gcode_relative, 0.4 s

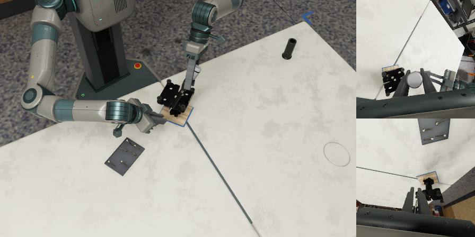R 696 -129 931, 0 64 -77, -100 4 3, 12. L 699 -3 1060, 28 -41 -87, 45 -74 49, 33. Base. Camera 1322 -527 2128, -42 32 -85, 59 81 1

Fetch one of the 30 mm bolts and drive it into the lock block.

T1 G91 G1 X-23.8 Y-62.7 Z-43.3 A-16.8 B8.4 C-23.6 S11.8
T2 G91 G1 X-35.2 Y1.3 Z15.8 A23.7 B-2.9 C-21.8 S17.7
